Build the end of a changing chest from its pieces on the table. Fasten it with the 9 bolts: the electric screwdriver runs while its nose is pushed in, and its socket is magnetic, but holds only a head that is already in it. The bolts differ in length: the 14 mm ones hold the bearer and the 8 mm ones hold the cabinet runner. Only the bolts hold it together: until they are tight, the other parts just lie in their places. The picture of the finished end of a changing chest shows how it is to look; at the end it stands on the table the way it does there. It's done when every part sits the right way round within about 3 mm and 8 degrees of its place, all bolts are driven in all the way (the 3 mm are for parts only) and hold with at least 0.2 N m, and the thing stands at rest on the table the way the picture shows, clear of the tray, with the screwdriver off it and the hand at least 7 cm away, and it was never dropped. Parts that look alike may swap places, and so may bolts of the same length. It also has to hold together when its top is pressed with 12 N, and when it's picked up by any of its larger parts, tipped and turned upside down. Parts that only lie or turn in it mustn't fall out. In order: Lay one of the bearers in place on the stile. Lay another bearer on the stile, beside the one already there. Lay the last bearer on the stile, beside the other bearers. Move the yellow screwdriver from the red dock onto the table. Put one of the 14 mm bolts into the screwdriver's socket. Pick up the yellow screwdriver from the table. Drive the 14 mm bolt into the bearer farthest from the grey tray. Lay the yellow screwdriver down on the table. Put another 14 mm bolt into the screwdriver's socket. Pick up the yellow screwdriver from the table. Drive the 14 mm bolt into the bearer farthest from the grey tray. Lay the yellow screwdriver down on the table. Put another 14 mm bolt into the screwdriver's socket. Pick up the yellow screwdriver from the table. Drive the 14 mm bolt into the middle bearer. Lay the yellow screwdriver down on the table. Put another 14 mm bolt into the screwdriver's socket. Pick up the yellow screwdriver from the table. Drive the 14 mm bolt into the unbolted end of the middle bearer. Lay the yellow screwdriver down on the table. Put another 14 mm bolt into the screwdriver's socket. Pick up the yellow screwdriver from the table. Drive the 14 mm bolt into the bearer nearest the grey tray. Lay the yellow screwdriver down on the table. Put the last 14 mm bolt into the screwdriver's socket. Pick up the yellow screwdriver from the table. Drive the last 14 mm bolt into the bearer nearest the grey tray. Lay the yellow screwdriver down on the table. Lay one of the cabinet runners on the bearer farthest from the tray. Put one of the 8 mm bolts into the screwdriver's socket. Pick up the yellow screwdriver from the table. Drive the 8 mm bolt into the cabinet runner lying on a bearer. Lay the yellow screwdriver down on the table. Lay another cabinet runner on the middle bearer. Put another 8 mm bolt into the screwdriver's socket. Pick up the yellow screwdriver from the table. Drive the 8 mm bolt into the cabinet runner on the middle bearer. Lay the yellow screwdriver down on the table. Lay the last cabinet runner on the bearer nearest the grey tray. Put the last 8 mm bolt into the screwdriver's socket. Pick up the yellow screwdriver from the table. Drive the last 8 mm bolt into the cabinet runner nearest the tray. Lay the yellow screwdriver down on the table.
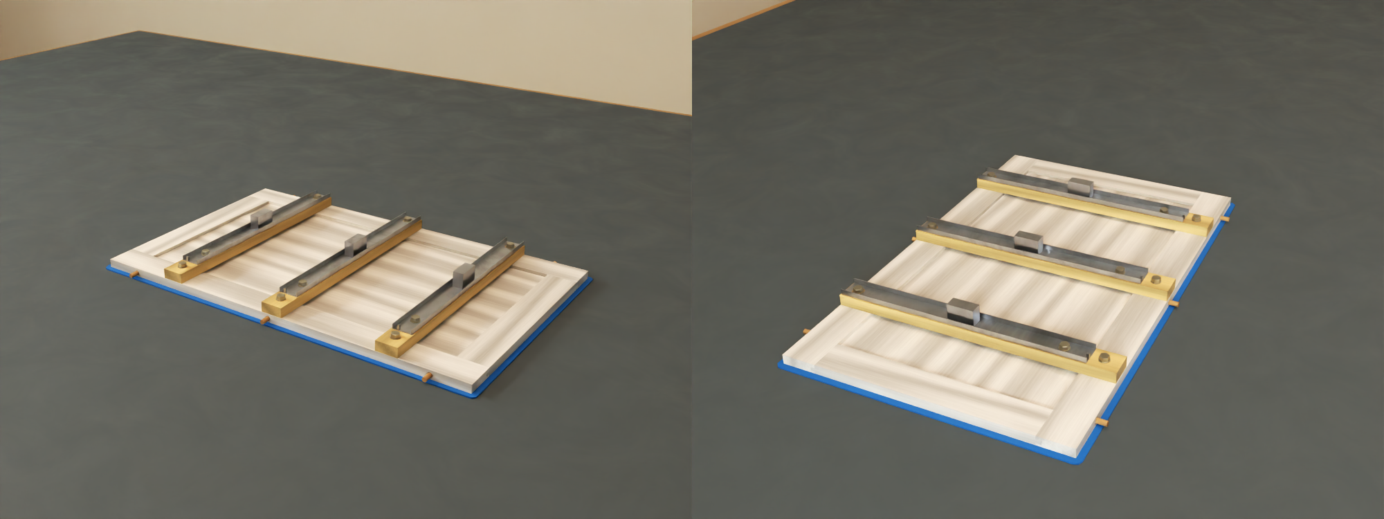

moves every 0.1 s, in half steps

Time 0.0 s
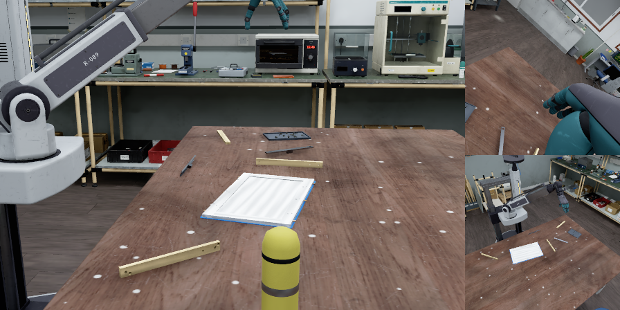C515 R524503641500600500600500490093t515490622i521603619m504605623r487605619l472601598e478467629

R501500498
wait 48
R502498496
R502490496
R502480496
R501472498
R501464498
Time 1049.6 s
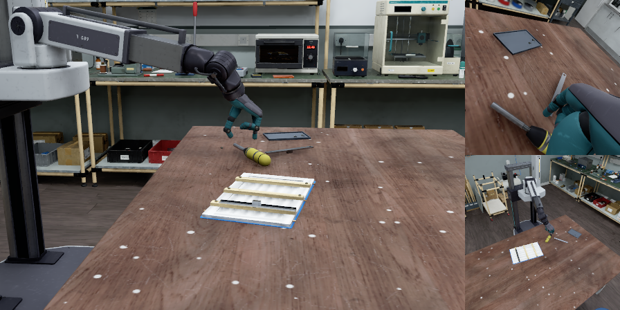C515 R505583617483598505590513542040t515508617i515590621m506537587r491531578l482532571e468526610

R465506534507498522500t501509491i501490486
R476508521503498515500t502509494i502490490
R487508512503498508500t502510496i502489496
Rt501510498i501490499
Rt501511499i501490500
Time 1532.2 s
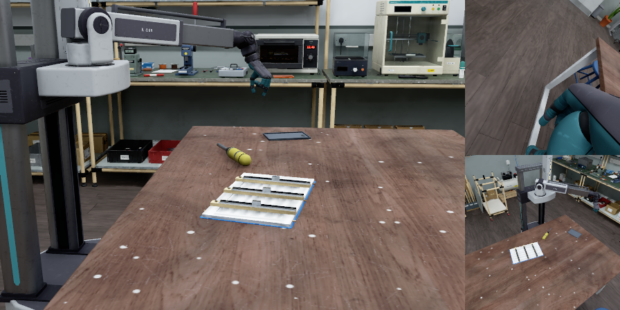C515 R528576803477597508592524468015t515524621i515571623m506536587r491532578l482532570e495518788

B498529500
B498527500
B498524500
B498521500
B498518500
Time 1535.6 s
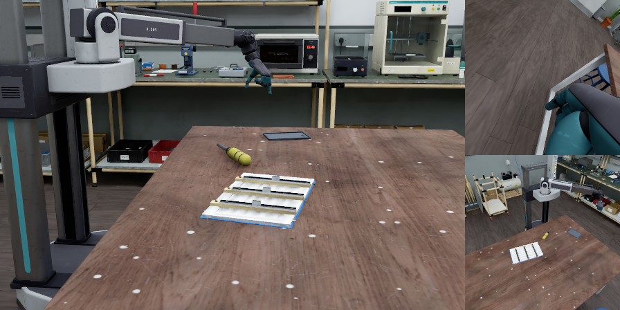C515 R529576823478597508591524467062t515492622i516602619m506536587r491532578l482532570e495518808

R509502455498514499500t500510500i499491503
R511504434498522499500t500511500i499490503
R512504419498528499500t500510496i500489496
R516504412498530499500t500512489i500489491
R517504410496528500500t500510487i501489485
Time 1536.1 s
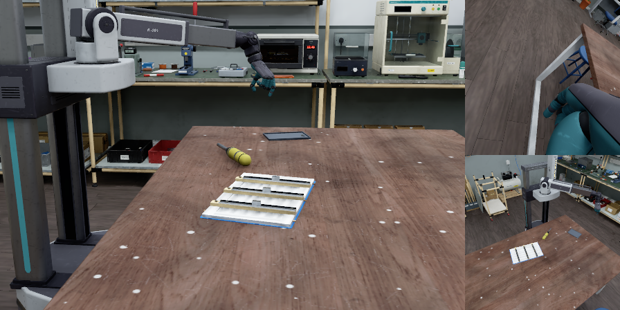C515 R532577804481597512582523447036t515510616i515585616m506536587r491532578l482532570e497519796

R518504408496528500500t501509489i502490487
R515504409496530500500t501508493i502490492
R515504409496530500500t501509495i501490497
R515504409496530500500t501510496i501491499
R515506409496530500500t501511497i501491499
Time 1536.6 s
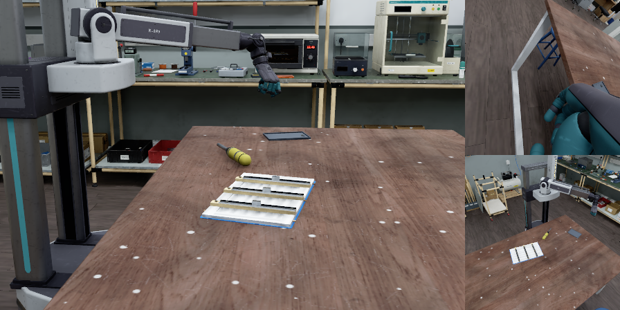C515 R536579783484598513567521428017t517522605i517571606m506536587r491532578l482532570e502521779

R515506409497530501500t501510499
R517506410497530501500t501509499i501495499
R515504409496528500500i501495499
R515504409496528500500t500496499i501497499m500500499
R515504409495530502500t500498499i501495498m500499496r500499496l501499497
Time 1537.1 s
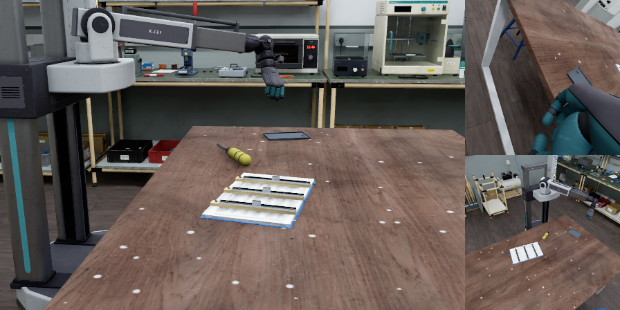C515 R540580756488598515542519411003t518531603i519563604m506536586r491532578l482532570e508522763

R517506410496530503500t500501498i501493497m500498496l501499496
R517506410497530501500m500498496r500499496l502499496
R517504410496530500500t500505499i500495498m500498496r500499496l502499496
R517504410495528502500t500501502i499504503m500501503r500501503l500501502
R516506412496528503500m500501503r500501503l499502504
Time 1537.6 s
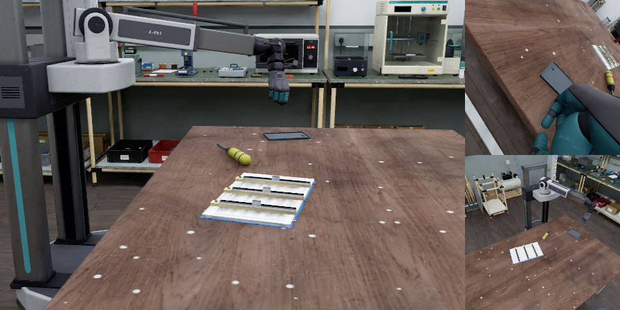C515 R545582733490598515517516403000t518534603i519558603m506534583r492531575l483531566e517524746

R516506412497530501500m500503505
R515504409497530501500m500501503r500500502l499501502
R515504409496528503500i500501500m500501502l500500502
R514504411496528503500l500500501
R517504410496530503500l500500501
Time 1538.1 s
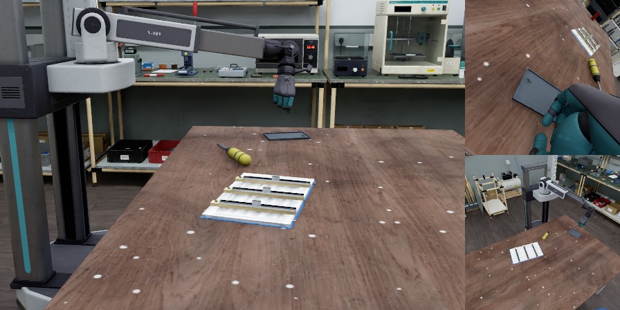C515 R549583709493599515489515402000t518534604i519561605m506536587r492531578l482533570e526525727

R517504410496530503500l500500501
R518506412498528504500
R517508414498528504500
R513514430497522501500
R508524453497514501500
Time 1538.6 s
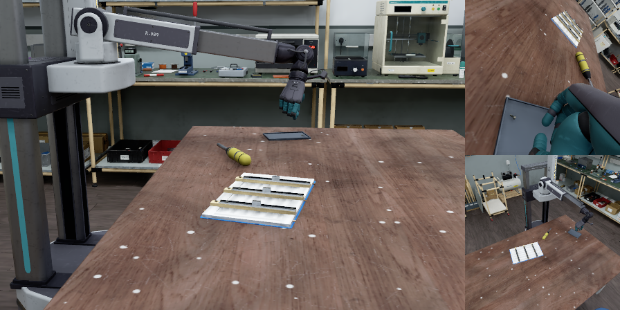C515 R553586688495599515466513407000t518534604i519561605m506536587r492531579l482532571e537528707

R504528475500508500500
R501526489500504500500
R500514496
R501506498
hold
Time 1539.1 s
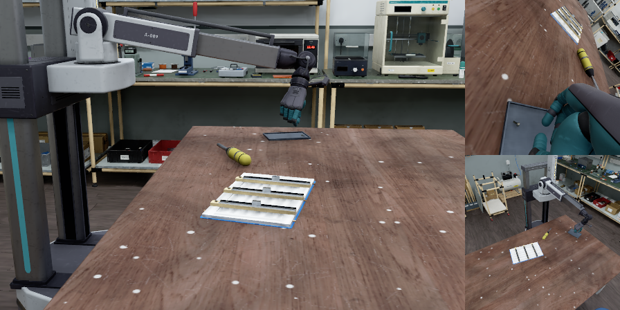C515 R553590686495599515463512408000t518534604i519561605m506536587r492531579l482532571e538532704

R500500500
hold
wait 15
R504502497
R509506496500498500500
R518514491
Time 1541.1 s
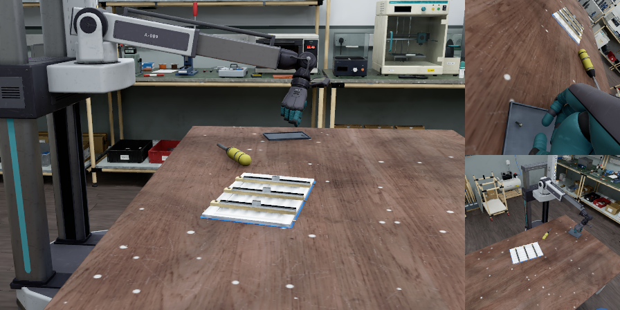C515 R554591685495599515464512407000t518534604i519561605m506536587r492531579l482532571e539533704

R524522488500496500500
R522526487500496500500
R519526489500496500500
R513524493
R506522496
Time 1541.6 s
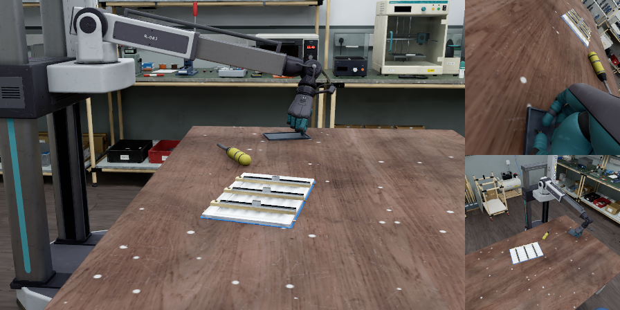C515 R559598683494599515467512407000t518534604i519561605m506536587r492531579l482532571e544539702

R501514498
R500508500
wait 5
Ri499501501
R501502498
R501504498
hold
Rt500501500i500500501
Rt500502499i500499500r500500499
Rt500504498i501496498m500499497r500499497l501499497
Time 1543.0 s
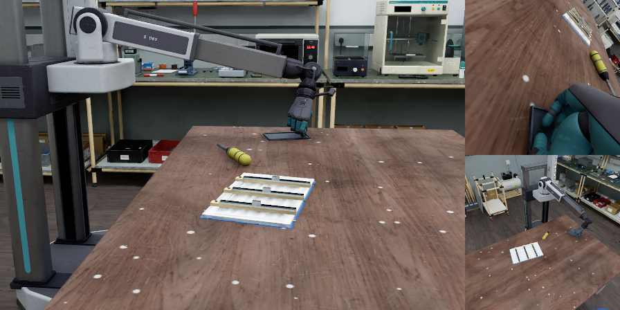C515 R559599683494599515467512407000t518535604i519560604m506536587r492531579l482532571e544540702

R500504500t500506497i501494497m500498496r500499496l502499496
Rt500506498m500498496r500499496
R501502498t500505499i500496499m500498496r500499496l502499496
Rt500504499m500498496r500499496l501499496
R501502498t501505499i501496499m500499496r500499496l501499496
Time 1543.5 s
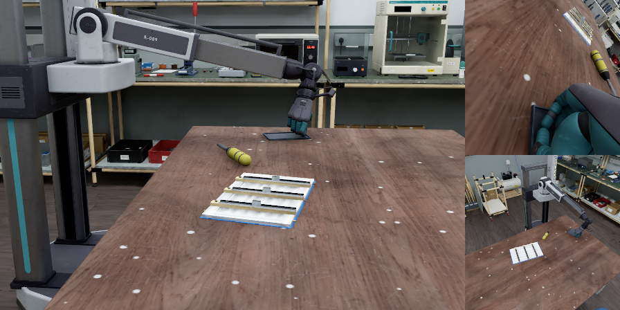C515 R559600683494599515467512407000t518541602i520555601m507534582r492530574l483531565e544541702

R500504500t501504499i501497499m500499496r500499496l501499496
Ri501496498m500499496r500499496l501500496
R501504498t500505498m500499496r500499496
Rm500499496r500499496
Rm500499496r500499496l500500498
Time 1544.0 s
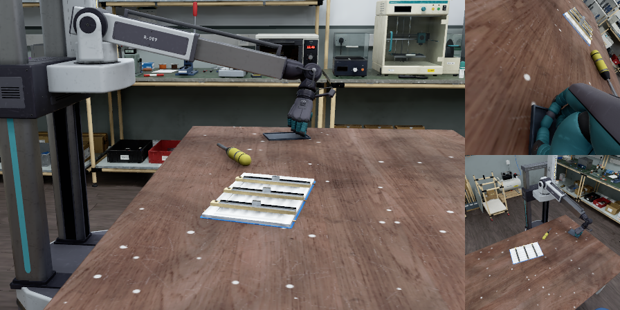C515 R559600683494599515467512407000t518542602i520553601m507532576r492528569l484530559e544541702

Rm500500497r500500496
Rm500500497l500501499
Rm500501498
Rm500501498r500501497l500501500
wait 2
R500496500t500504498i500497499
R500488500t500503498
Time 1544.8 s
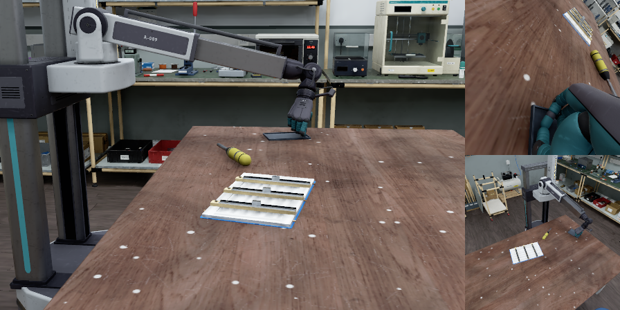C515 R559600683494599515467512407000t518542603i520554602m507533570r492529564l483531556e544541703

R501482498t500503499i500497499
R501480498
R501482498
R501484498m500500501l500500501
R501488498l500500502
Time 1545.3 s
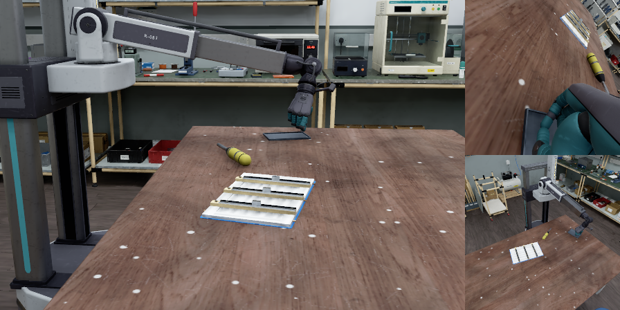C515 R559595683494599515467512407000t517542603i520554602m507533570r492529564l483531557e544537702

hold
Rm500500501r499500499
hold
Rm500500501
Rr500501500l501500502
hold
hold
hold
Rm500500501
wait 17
R498502499
R500506500
R501510498
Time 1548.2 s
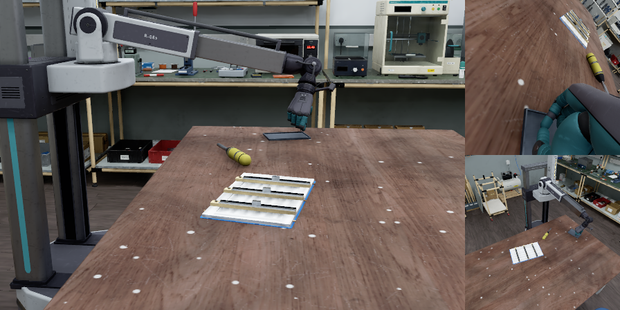C515 R559595683494599515467512407000t517542603i520554602m507532572r492530566l483531558e543537703

R501514498
R500512500
R500510500t500502499i500498499m500501502r499500500l500500502
Rt500499500i500501500m500502507r500500505l500500505
Rt500497501i500502501m500501506r500501507l500500504
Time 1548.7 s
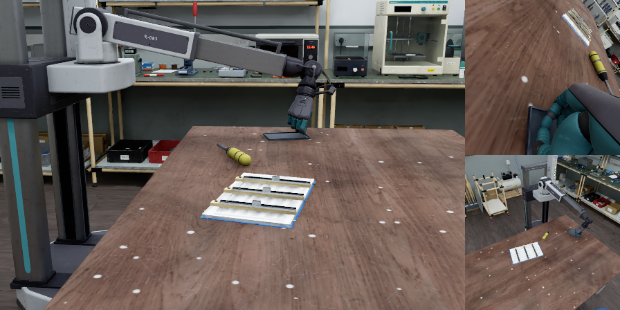C515 R559598683494599515467512407000t517542603i520554603m507533574r492529567l483531560e544539703

Rt500493501i499505502m500501504r500501506l500501508
Rt500492501i499507502m500501506r499502505l500501505
Rt500494500m500501506r499501503l500500503
Rm499501506r500501503l500501502
Ri499503500m499501503r500500502l500501502
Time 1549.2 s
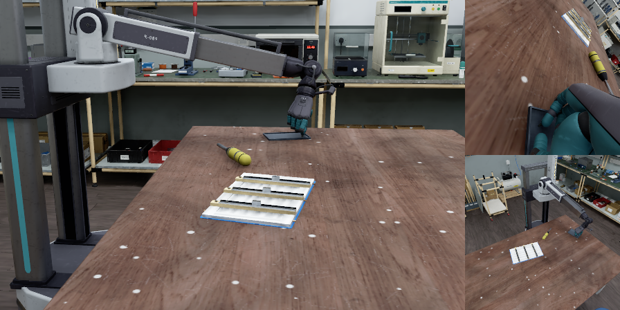C515 R559598683494599515467512407000t517534604i519561604m507535584r491531575l482532566e544539703

Rm499501503r500500502l500501502
Rm500501502r500500502l500500504
Rl500500502
Ri500501501
Rm500501500l500500501
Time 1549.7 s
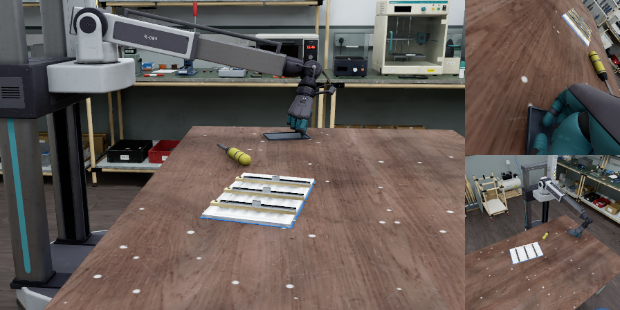C515 R559598683494599515467512407000t517534604i518562604m506536587r492531578l482532570e544539703

hold
hold
Ri499500501
hold
hold
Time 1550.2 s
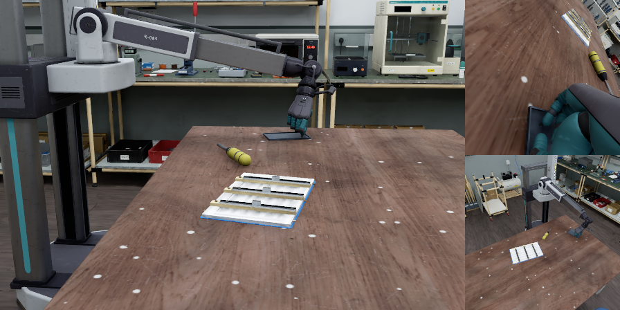C515 R559598683494599515467512407000t517534604i518562604m506536586r492531578l482532570e544539703

hold
hold
R501492498i500499499
R501482498
R500468500
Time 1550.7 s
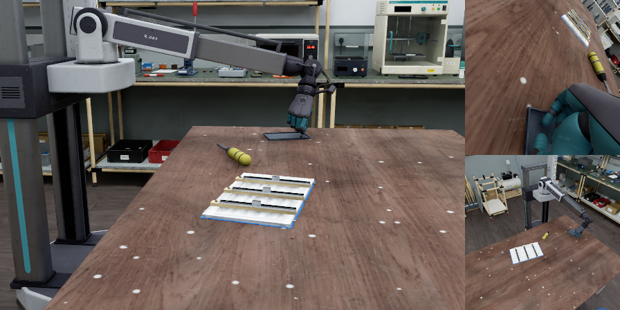C515 R559596683494599515467512407000t517534604i518562605m506537586r492531578l482532570e544538703

R500460500
R498456499
R496460500
R489466503
R481480506
